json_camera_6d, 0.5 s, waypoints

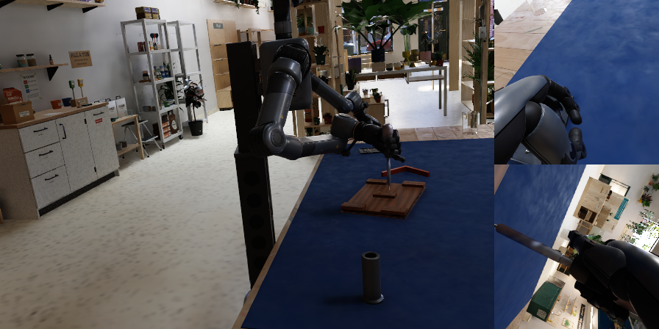R 462 -32 1377, 17 51 -84, 98 -11 13, 0, tips 66 96 78, 24 34 80, 6 29 70, -12 26 64. L 613 -117 2145, 5 99 -11, -89 0 -46, 0, tips 17 -36 108, 25 -56 109, 6 -44 75, -13 -40 66. Base. Camera 576, -11 -96 -25
{"right": {"position": [0.462, -0.032, 1.377], "rotation": [0.028, 0.852, 0.523, 0.985, -0.113, 0.131], "gripper": 0.000, "thumb": [0.066, 0.096, 0.078], "index": [0.024, 0.034, 0.080], "middle": [0.006, 0.029, 0.070], "ring": [-0.012, 0.026, 0.064]}, "left": {"position": [0.613, -0.117, 2.145], "rotation": [0.452, -0.118, -0.884, -0.890, -0.002, -0.455], "gripper": 0.000, "thumb": [0.017, -0.036, 0.108], "index": [0.025, -0.056, 0.109], "middle": [0.006, -0.044, 0.075], "ring": [-0.013, -0.040, 0.066]}, "base": [0.000, 0.000, 0.000]}

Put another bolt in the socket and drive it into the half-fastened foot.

{"right": {"position": [0.449, 0.017, 1.350], "rotation": [0.051, 0.845, 0.532, 0.995, -0.086, 0.042], "gripper": 0.000, "thumb": [0.067, 0.095, 0.079], "index": [0.024, 0.035, 0.073], "middle": [0.006, 0.032, 0.062], "ring": [-0.012, 0.030, 0.058]}, "left": {"position": [0.629, -0.112, 2.240], "rotation": [0.496, 0.131, -0.858, -0.862, 0.191, -0.469], "gripper": 0.000, "thumb": [0.017, -0.036, 0.108], "index": [0.025, -0.057, 0.109], "middle": [0.006, -0.044, 0.075], "ring": [-0.013, -0.040, 0.066]}, "base": [0.000, 0.000, 0.000]}
